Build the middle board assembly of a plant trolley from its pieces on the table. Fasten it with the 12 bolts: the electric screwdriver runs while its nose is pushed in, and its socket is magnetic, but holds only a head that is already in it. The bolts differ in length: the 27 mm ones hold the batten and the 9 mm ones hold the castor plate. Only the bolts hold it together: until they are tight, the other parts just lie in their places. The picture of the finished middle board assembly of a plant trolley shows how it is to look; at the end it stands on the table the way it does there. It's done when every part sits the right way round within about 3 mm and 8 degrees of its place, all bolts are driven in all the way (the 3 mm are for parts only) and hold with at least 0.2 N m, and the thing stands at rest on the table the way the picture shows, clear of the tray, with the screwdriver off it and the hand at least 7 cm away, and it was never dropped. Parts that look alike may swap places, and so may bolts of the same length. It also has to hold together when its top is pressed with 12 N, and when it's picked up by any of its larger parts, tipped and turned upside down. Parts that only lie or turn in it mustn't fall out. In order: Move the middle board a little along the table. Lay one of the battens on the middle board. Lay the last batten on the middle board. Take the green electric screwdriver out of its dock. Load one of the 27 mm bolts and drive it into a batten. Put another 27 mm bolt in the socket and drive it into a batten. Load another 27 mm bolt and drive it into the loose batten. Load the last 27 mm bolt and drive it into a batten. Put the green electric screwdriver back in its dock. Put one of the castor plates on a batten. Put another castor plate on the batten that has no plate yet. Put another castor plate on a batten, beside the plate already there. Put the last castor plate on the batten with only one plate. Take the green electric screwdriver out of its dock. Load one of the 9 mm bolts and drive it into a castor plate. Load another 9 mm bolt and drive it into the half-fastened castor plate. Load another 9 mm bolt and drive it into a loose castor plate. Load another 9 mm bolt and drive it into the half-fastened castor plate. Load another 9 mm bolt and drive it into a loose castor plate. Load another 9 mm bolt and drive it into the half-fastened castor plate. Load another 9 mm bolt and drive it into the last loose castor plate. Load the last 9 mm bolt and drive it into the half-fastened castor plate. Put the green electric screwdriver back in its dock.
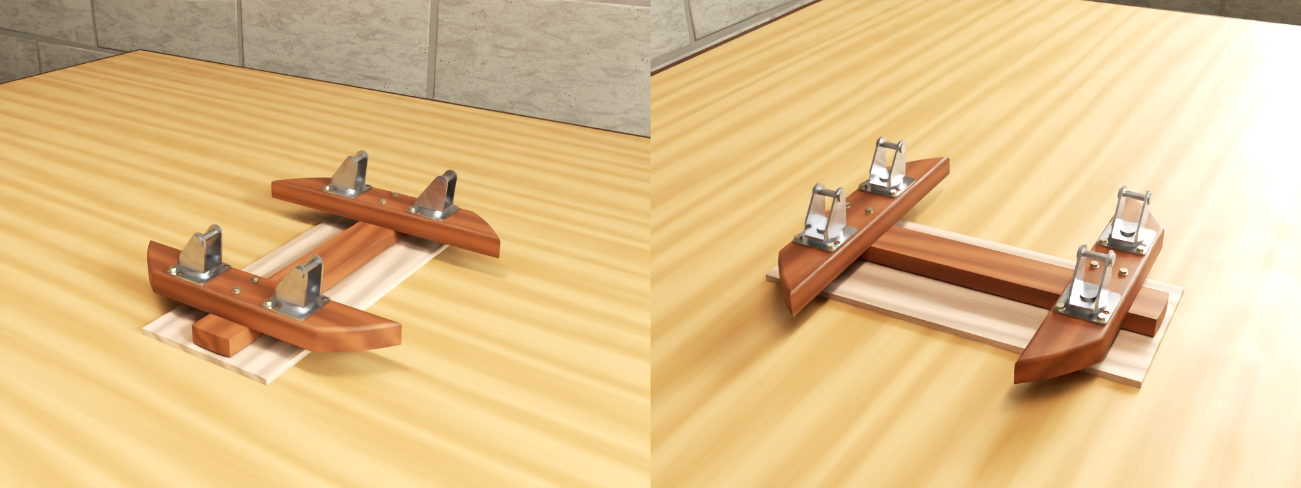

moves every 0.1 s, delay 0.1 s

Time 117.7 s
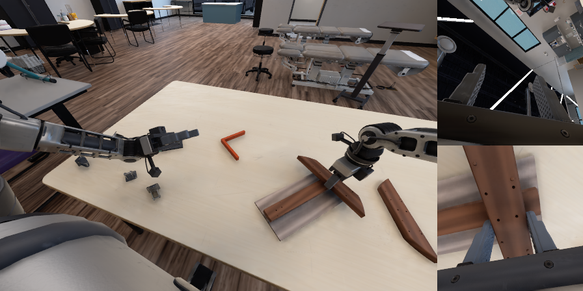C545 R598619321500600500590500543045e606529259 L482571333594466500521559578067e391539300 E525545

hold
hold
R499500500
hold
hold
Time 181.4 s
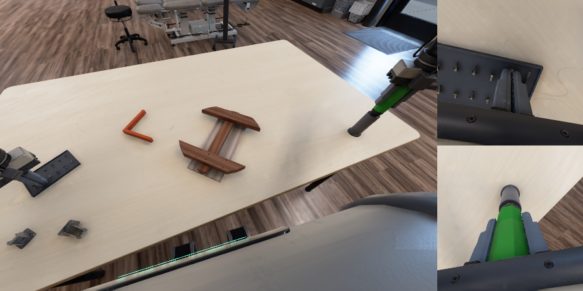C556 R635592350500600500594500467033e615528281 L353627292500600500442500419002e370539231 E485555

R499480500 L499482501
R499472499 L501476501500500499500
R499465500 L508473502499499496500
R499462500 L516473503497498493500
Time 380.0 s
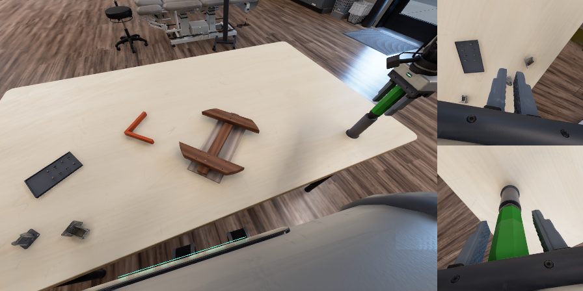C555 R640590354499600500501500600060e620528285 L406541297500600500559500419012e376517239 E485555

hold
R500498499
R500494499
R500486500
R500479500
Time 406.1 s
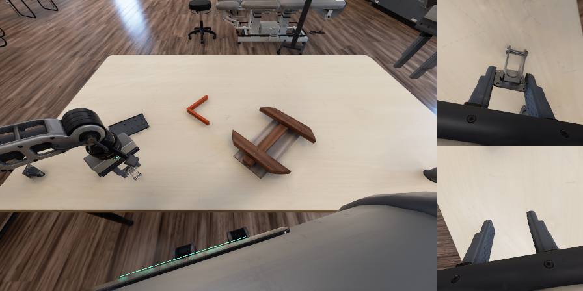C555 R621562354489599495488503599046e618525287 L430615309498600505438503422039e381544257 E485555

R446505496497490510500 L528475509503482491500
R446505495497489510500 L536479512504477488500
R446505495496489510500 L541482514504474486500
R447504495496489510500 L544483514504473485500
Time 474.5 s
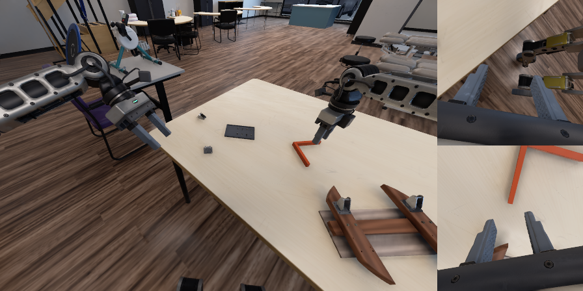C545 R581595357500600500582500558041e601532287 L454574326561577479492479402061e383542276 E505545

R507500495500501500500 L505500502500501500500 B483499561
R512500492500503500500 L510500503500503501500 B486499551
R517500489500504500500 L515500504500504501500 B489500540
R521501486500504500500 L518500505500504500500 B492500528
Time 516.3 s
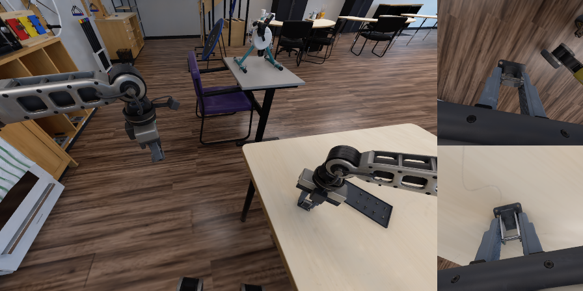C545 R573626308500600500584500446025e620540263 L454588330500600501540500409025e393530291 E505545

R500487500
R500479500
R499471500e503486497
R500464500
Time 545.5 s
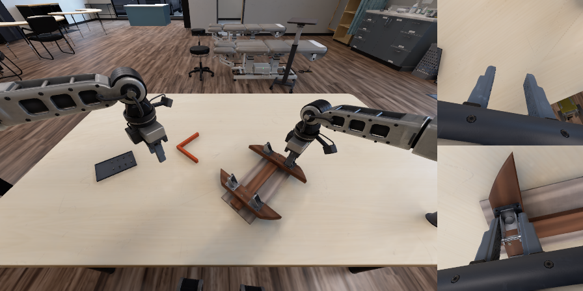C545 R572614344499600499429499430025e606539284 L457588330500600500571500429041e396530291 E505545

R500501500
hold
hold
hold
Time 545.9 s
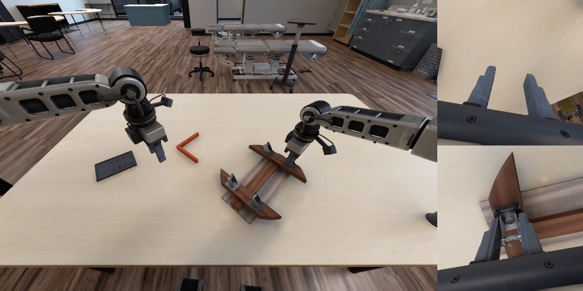C545 R572615344499600499429499430025e606539284 L457588330500600500571500429041e396530291 E505545

hold
R500500500
R500501500
R500502500
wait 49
E497501
E481505
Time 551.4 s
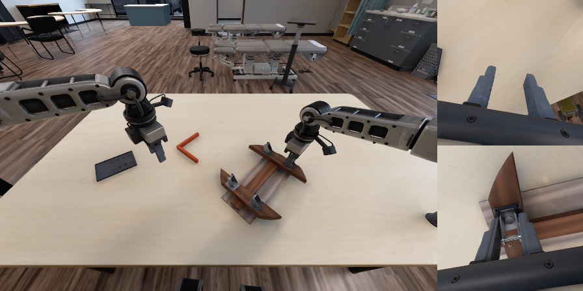C545 R572615344499600499429499430025e606540284 L457588330500600500571500429041e396530291 E505545

E455511
E431517
E425519
E442515
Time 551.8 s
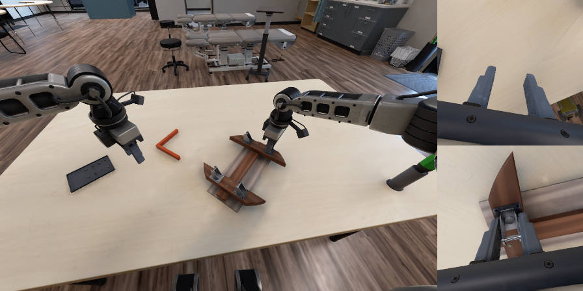C547 R551615354500600499441499420025e594539300 L440588322500600500581500441041e386529274 E494548

hold
hold
hold
hold
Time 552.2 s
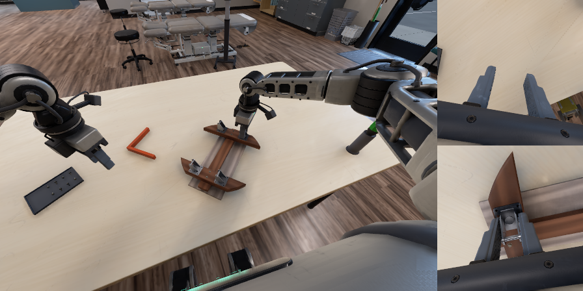C550 R528617361500600499458499409025e582541318 L426590307500600500591500459041e383532249 E485550

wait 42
R500501500500500500516
hold
R500501500
hold
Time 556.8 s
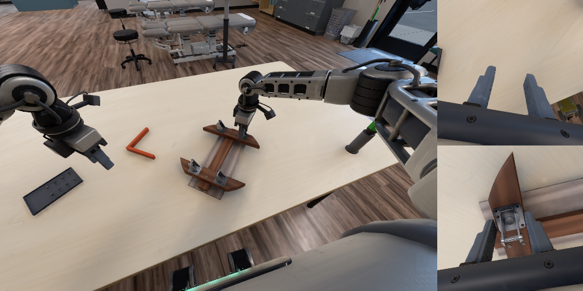C550 R528617361500600499459499409041e581541318 L426590306500600500592500460041e383532248 E485550

R500497500 L497501500500498500469
R500493500 L492504501500495500500
R500486500 L483507501500490500500
R501480500 L473510501500484500500
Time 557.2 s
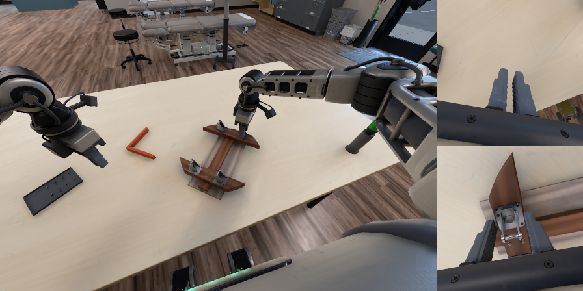C550 R528614361500600499459499409041e582540318 L422592307500600500594500467009e382533246 E485550

R506473500500497500500 L464514501500479500500
R512468499500493500500 L457517502500474500500
R522467498500489500517 L453518502500472501500
R532468498499485500500 L452518502500471501500
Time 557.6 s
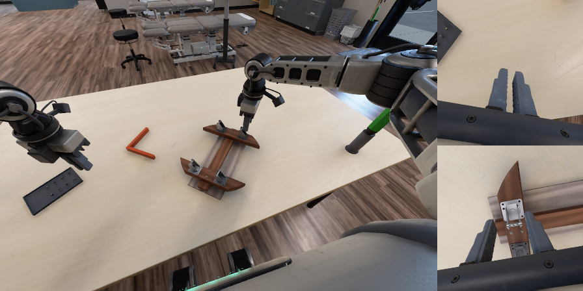C550 R531603361499600500465500406041e586536317 L407598307500600500600500498009e380534241 E485550

R539470497499481500500 L453518503500471500500
R543473496500478500500 L453518503500471500500
R546475496500477500500 L453519503500472501500
R548477496500476500500 L453520502500472501500
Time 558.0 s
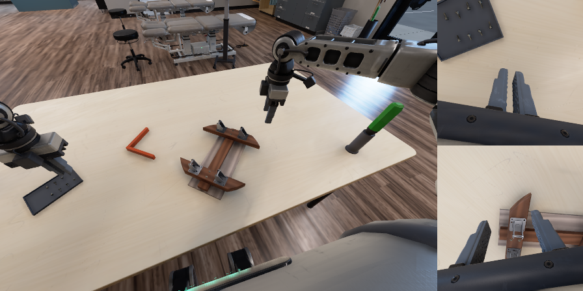C550 R551589359500600499499499400058e602530308 L384607308500600500589500545009e379538237 E485550

R549479496500475500500 L455519502501472500500
R550481496500475499500 L458519502501474500500
R550481496500475499500 L464520501500479501500
R550482496499475500500 L473522501500484501500
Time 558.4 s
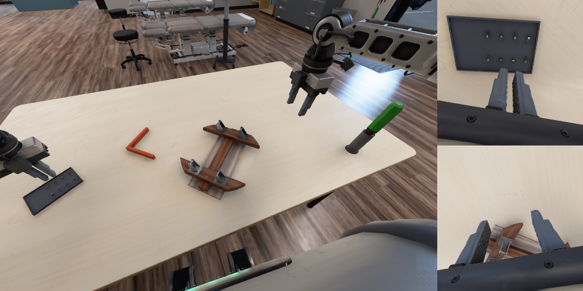C550 R570582358500600500531500405058e610528301 L367614308501600500568500573009e380540239 E485550

R551483496499474500500 L483522501500490501500
R551485496500474500500 L491520501500495501500
R551485496500474499500 L497517501
R551485496500474499500 L500512500
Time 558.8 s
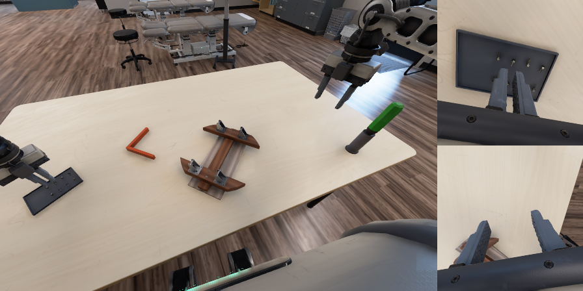C550 R595573357500600499568500426058e619528290 L361624308500600499558500581009e383545244 E485550

R552486496500474500500 L500507500501500500500
R552487496500474500500
R552490496500474500500e505496491
R552492496501473499500
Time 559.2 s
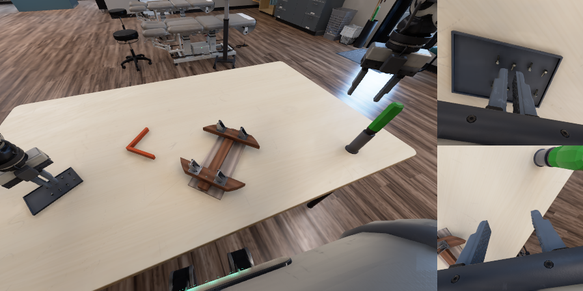C550 R615568356500600499588500453058e622527286 L361626308500600500558500581009e383546244 E485550

R551497496501474499500
R548501497500476500500
R539505498500480500500
R528509498500485499500
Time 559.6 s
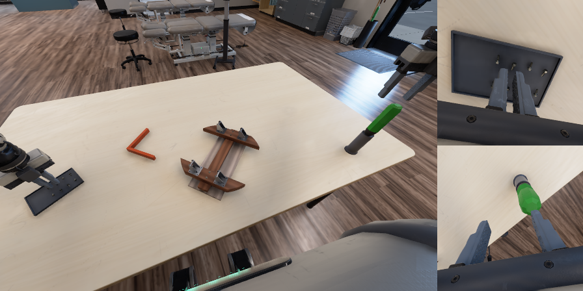C550 R633567351499600500599501486058e618526282 L357626309500600500559500581009e378546245 E485550

R517510498500490499500
R508509499500495499500
R502507500
hold
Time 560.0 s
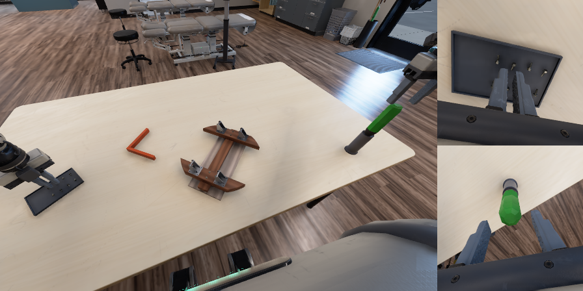C550 R639572351501600500600499499058e618527282 L357626309500600500559500581009e378545245 E485550

R500501500
hold
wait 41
R500502500 L500501501
R500505500 L500502501
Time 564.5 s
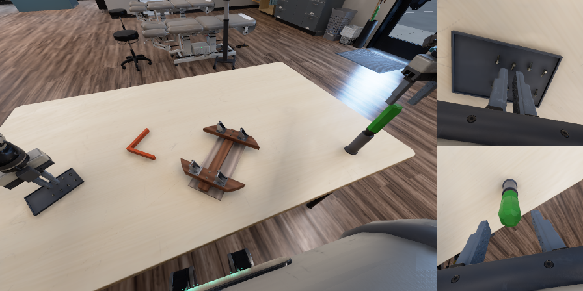C550 R639572351501600500600499498058e618527282 L357626309500600500559500581009e378546245 E485550

R500509500 L501503501
R500514500 L501505501
R500520499 L500506501
R500524500 L500506500
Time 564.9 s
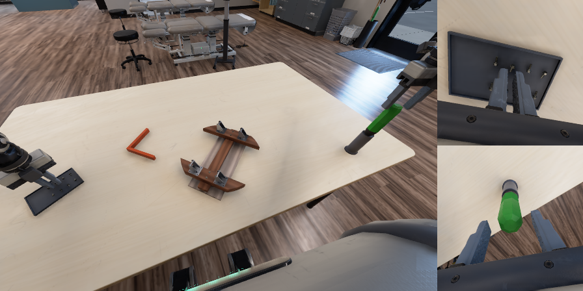C550 R639577351501600500600499499058e618528282 L357628310500600500559500581009e379546246 E485550

R500525500 L500505500500500500503
R500526501 L500504500500500500503
R500525501 L500502500500500500495
R500522500 L500501500
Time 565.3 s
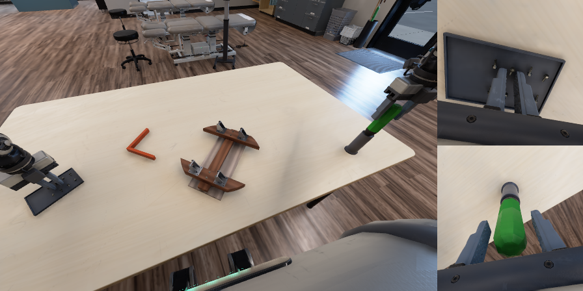C550 R639588351501600500600499498058e619530281 L357629310500600500559500581005e379547246 E485550

R500516500
R500511500
R500506500
R500503500 L499501501
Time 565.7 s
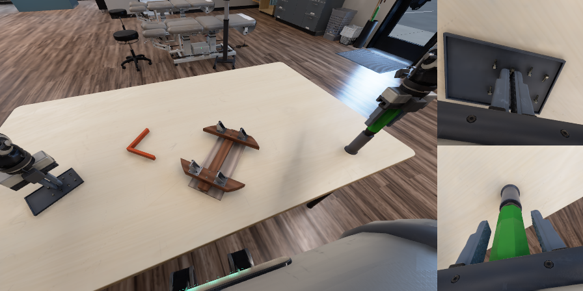C550 R639595351501600500600499498058e618532282 L357629310500600500559500581005e379547247 E485550

R500502500500500500460 L498501501
R500502500500500500460 L497501502
R500503500500500500460
R500503500500500500490
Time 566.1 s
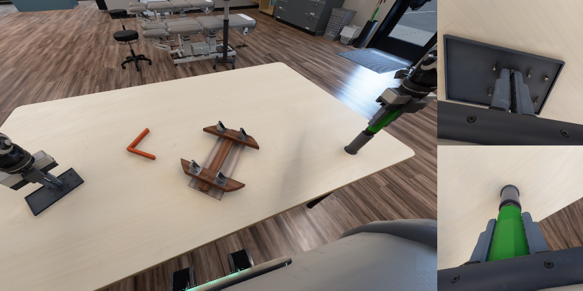C550 R639595351501600500600499498033e618532282 L357629310500600500559500581005e380548247 E485550

R500503500500500500490
R500503500500500500490 L499501501500500500495
hold
L500502500
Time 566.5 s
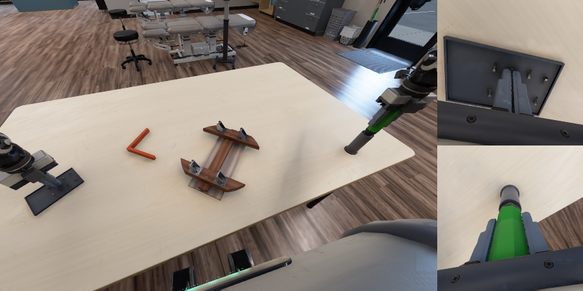C550 R639595351501600501600499498033e618532282 L356629310500600500559500581001e380548248 E485550

hold
hold
hold
hold
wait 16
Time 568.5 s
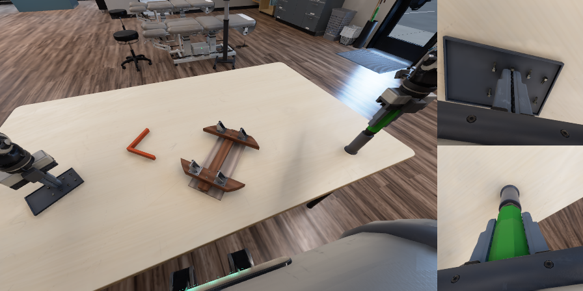C550 R639595351501600501600499498033e618532282 L356629311500600500559499581002e380548248 E485550

hold
hold
hold
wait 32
R500502500 L500501500
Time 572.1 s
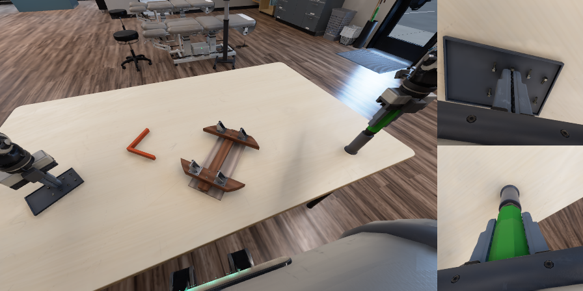C550 R639595351501600501600499498033e618532282 L356629311500600500559499581002e380548248 E485550

R500498500 L500497500
R500492500 L499492500
R500482500 L500483499
R499472499 L502476499500501500500
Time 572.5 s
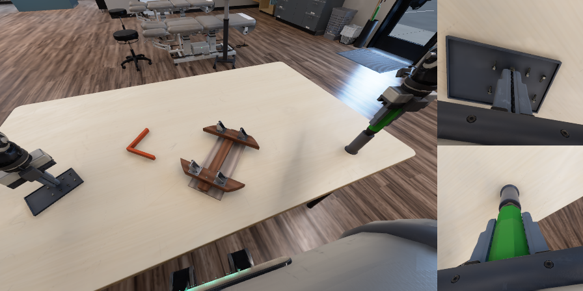C551 R639593350501600500600499498033e618531281 L356627310500600500559500581002e379547247 E485550

R499465500 L507473500502504498500
R500462500 L515474501504507495500
R499461499 L527479501507512492500
R496462499 L538485500511517490500
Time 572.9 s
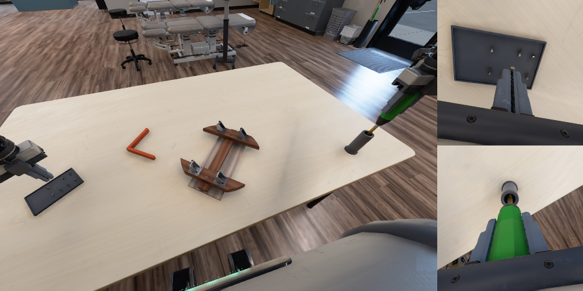C551 R639578350501600501600499498033e619529281 L361616310505600504565494576002e376542242 E485550

R488468497500499500500 L546490499514520489500
R478474494 L550492500516522487500
R467482490 L552492500518524487500
R458488487 L551493499520523488500
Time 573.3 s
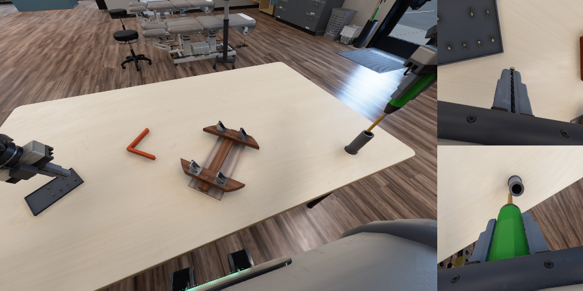C550 R630565348501600501600499499033e620527278 L384611311528593523583465543002e373541228 E485550

R451492485499499501500 L550493498521522490500
R447495483 L549492498522521491500
R447496482 L548491496524520492500
R447496483 L547491495525519492500
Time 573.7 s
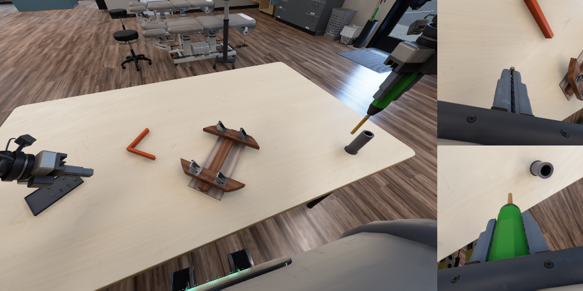C550 R609562341501600500600499500033e622528273 L405607309549578539584446501002e372542220 E485550

R447495483500499501500 L545490494526518493500
R446495484 L543490493527517494500
R446495484 L541490491528515495500
R446495484499499500500 L538491489529513496500
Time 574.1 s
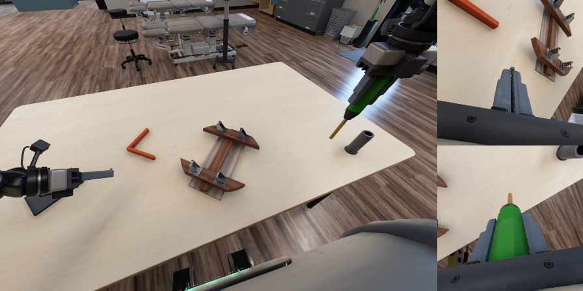C550 R589561335501600501600499501033e622527273 L422603307565558550576446464002e372543215 E485550

R447495485e492493518 L535490488529511497500
R448495485 L533490487530510497500
R448495485500499501500 L532489485531509498500
R447496484e484493526 L530490484531507498500e507522487
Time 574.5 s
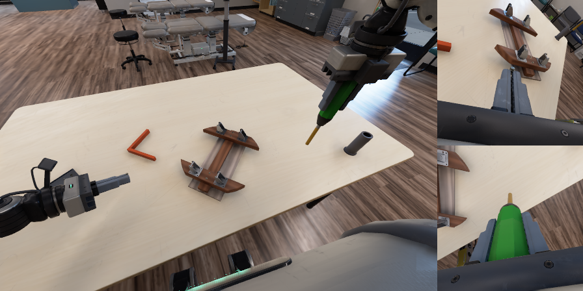C550 R566560332501600500600499502033e617527285 L436600306576531557565466432002e372549215 E485550

R446495483 L525490484529505498500
R447495483 L520491485525503498500
R447495484499499501500 L514494488519502499500
R447496484e467488532 L510496493512501499500
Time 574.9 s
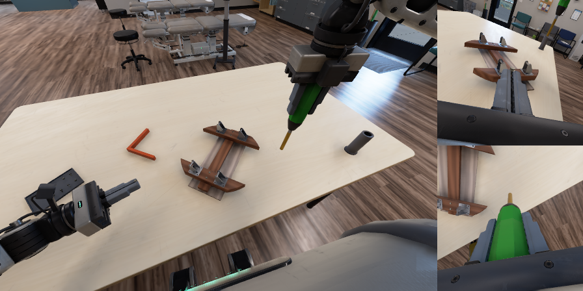C551 R541557320501600500600499503033e607522297 L448595295580504560560496420002e378559204 E485550

R447496483500499500500 L505498496506501500500
R448495483500499500500
R447494483500499501500
R447494484
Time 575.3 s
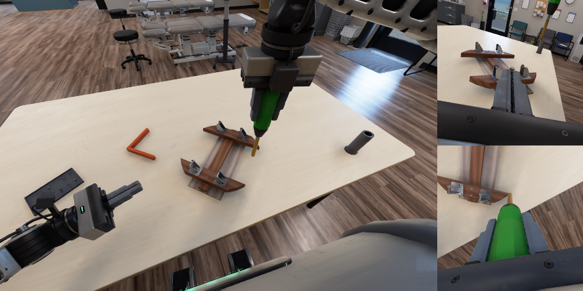C550 R518555313501600500600499505033e588516310 L449594294580500560560500420002e379560203 E485550

R447495484e450485519
R448495484500499500500
R448495483
R448495483500499501500
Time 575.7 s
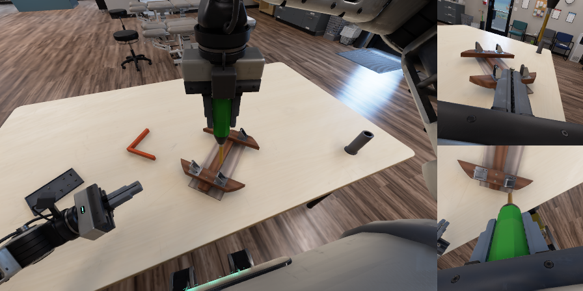C550 R498554306501600500600499505033e571511316 L449595294580500560560500420002e379560203 E485550

R448495484 L500500500
R447495485500499501500
R447495486
R449495486
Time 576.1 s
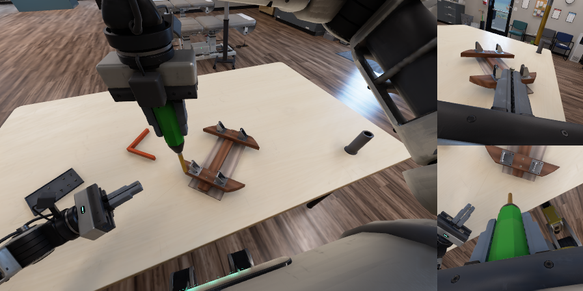C550 R473552298500600500600500507033e542507316 L449595294580501560560500420002e379560203 E485550

R452497487
R456499487
R464502490
R472504493500499501500
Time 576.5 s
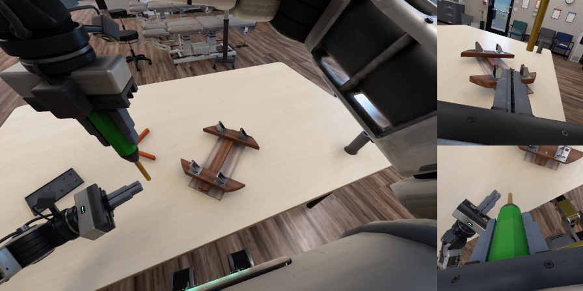C550 R455552293500600500600500507033e527506312 L449595294580500560560500420002e379560203 E485550

R483503496
R491502498
R496501500
hold
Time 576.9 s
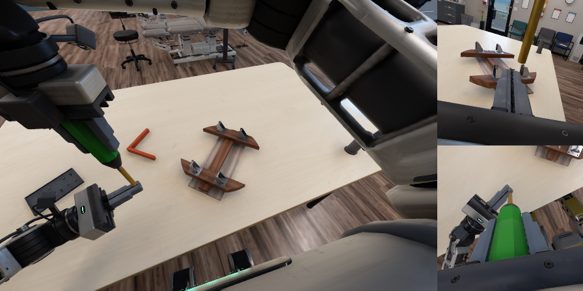C550 R449554291500600500600500507033e518507308 L449595294580500560560500420002e379560203 E485550

hold
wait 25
R500499501
R500500503
R501502504
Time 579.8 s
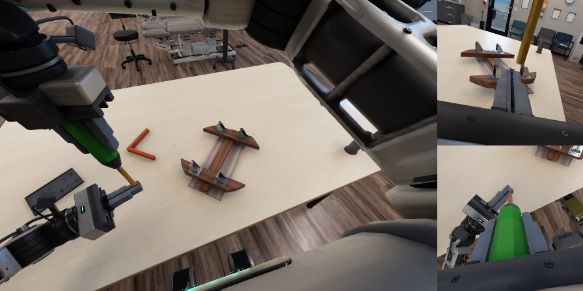C550 R449554291500600500600500508033e518507308 L449595294580500560560500420002e379560203 E485550

R501503505
R501503503
R500503502
R500503500
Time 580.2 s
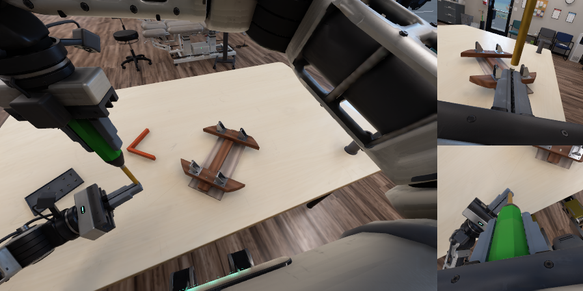C550 R449556293500600500600500508033e519508309 L449595294580501560560500420002e379560203 E485550

hold
R500500500
R499500501
hold
